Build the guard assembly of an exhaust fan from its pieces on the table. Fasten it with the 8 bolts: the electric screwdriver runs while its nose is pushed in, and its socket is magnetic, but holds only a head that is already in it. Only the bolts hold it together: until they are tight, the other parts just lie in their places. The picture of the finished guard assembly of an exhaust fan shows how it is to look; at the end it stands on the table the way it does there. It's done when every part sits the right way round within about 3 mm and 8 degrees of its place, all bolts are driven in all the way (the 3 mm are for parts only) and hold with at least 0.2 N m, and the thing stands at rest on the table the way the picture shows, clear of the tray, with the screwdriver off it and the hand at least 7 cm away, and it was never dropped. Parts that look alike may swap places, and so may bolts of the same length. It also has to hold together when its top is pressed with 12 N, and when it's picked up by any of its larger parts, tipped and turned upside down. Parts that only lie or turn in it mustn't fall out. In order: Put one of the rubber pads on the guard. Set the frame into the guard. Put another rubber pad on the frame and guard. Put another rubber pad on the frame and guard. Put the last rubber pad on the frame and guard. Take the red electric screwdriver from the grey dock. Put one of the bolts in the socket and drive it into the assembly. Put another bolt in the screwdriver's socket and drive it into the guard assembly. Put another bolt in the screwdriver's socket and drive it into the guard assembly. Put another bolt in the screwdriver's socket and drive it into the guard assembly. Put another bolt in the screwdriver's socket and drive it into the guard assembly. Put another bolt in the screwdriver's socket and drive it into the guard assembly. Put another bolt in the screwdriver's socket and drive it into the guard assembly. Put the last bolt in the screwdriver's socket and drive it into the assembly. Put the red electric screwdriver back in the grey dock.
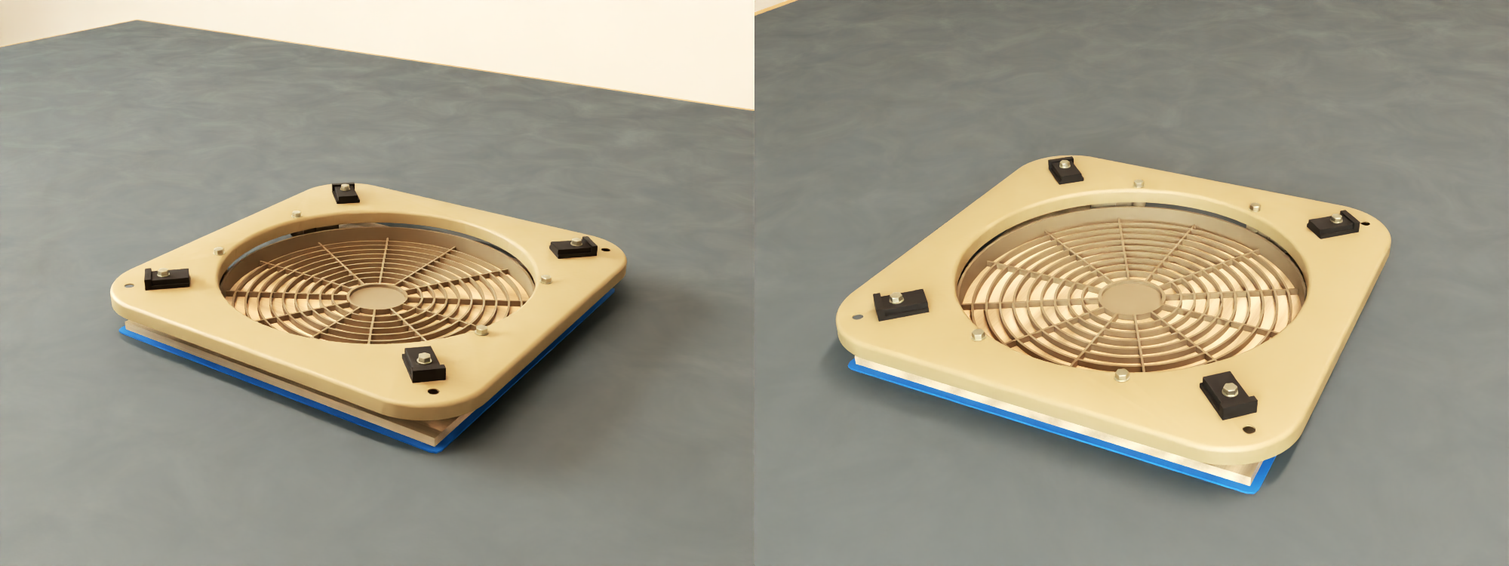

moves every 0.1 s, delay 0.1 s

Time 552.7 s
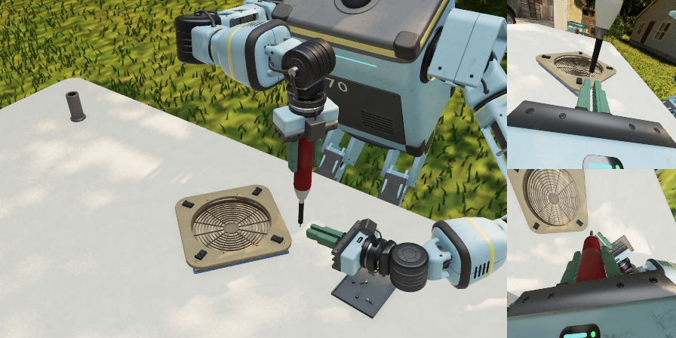C537 R521652447499600500591500541035e470608503 L526692445420512559560501580006e642672437

hold
hold
hold
hold
hold
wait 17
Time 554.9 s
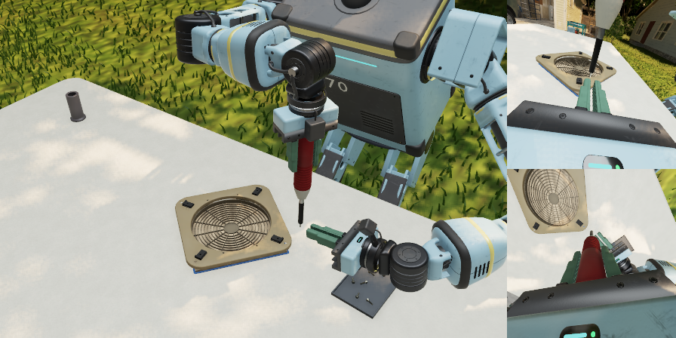C537 R521652447499600500591500541035e470608503 L526692445420512559560501580006e642672437

hold
hold
hold
hold
hold
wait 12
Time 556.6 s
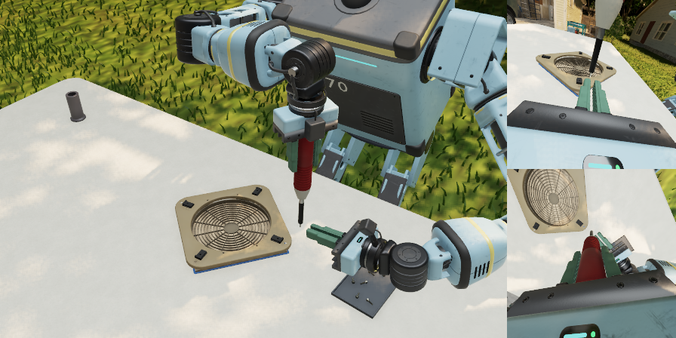C537 R521652447499600500591500541035e470608503 L526692445420512559560501580006e642672437

hold
hold
hold
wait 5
R495498500 L503500497498500498500
R489498499 L507500493496501495500
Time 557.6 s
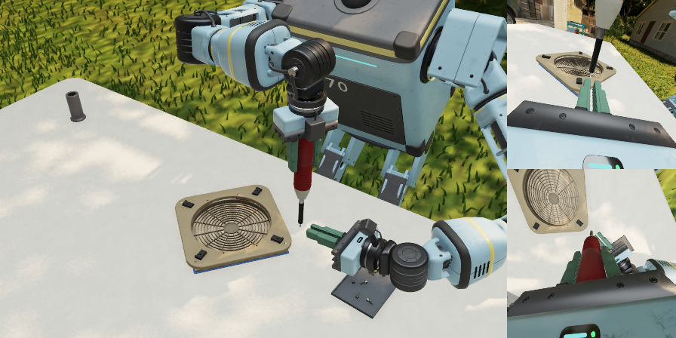C537 R521652447499600500591500541035e469608503 L526692445421512559560501580006e642672436

R478500498 L513500487492502490500
R465504497 L518501481488504485500
R460510497 L521502476485504481500
R462517497 L522504476482504478500
R471518497e486508509 L521505477481505477500
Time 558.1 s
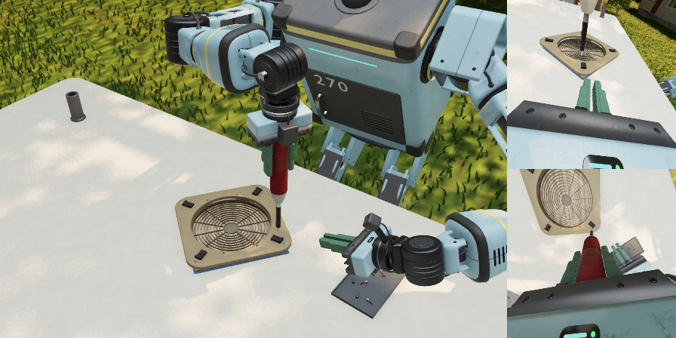C537 R505655446500600500591500541035e460612508 L535693435431544557564501577006e645657429

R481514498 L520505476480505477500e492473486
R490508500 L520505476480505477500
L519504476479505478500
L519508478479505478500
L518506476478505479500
